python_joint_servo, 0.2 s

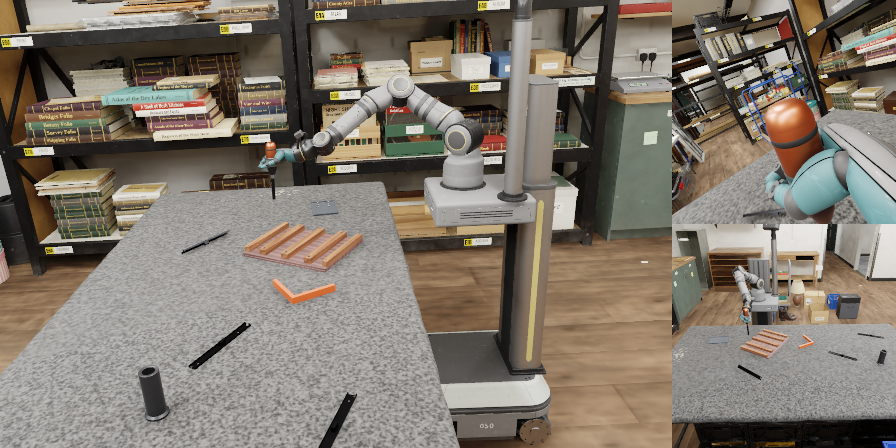R joints 37 53 49 90 20 -28 21, 718 18 260, 72 58 -38, 63 -78 2, 0, tips 13 31 101, 17 38 104, 3 35 101. Torso joints 557. Base. Camera 420 1811 743, 4 -93 -36, -100 -2 -6
arm.servo_j([0.641, 0.919, 0.862, 1.577, 0.354, -0.490, 0.361])
arm.gripper.move(0.000)
arm.move_thumb(0.013, 0.031, 0.101)
arm.move_index(0.017, 0.038, 0.104)
arm.move_middle(0.003, 0.035, 0.101)
torso.move(0.557)
base.move(0.000, 0.000, 0.000)

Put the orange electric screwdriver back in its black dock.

arm.servo_j([0.639, 0.915, 0.859, 1.578, 0.362, -0.488, 0.357])
arm.move_thumb(0.017, 0.045, 0.096)
arm.move_index(0.015, 0.019, 0.093)
arm.move_middle(0.004, 0.034, 0.100)
base.move(0.003, 0.028, 0.002)
